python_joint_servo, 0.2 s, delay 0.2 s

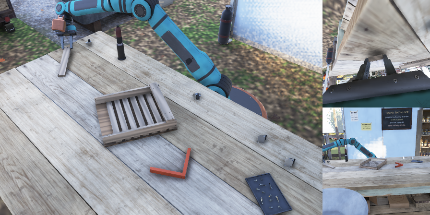R joints 69 41 64 40 99 -122, 505 -785 32, 46 56 -69, -77 64 0, 38. Base. Camera 1161 638 889, -52 -52 -68, -69 72 -1
arm.servo_j([1.212, 0.720, 1.123, 0.692, 1.725, -2.130])
arm.gripper.move(0.038)
base.move(0.000, 0.000, 0.000)

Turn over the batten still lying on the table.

arm.servo_j([1.158, 0.631, 1.054, 0.448, 1.674, -2.037])
arm.gripper.move(0.033)
